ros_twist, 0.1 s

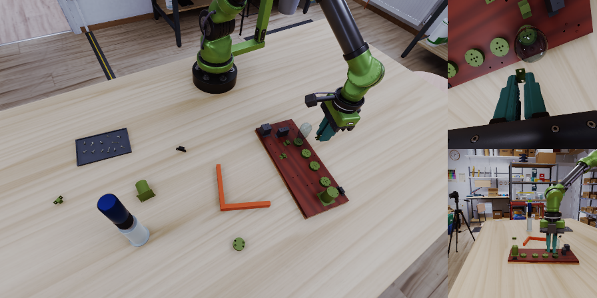R 438 114 77, 0 2 -100, -93 37 1, 12. Camera 622 -380 588, -45 34 -83, 52 85 7

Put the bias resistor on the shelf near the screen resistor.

twist: {linear: {x: 0.096, y: -0.174, z: -0.018}, angular: {x: -0.03, y: -0.01, z: 0.32}}
gripper: {position: 0.000}
